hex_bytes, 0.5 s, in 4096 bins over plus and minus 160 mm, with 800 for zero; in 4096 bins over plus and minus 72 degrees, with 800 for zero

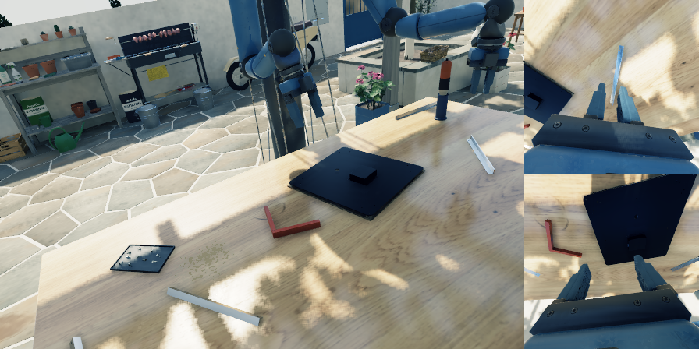R 84 348 917, 23 94 -26, 74 0 67, 78. L 634 382 1027, -8 100 -4, 95 7 -30, 24. Base. Camera 1342, -8 49 87, 99 16 0

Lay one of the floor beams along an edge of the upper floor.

8018007F08008008002A98218AA7DE7B18457BABE6800800800
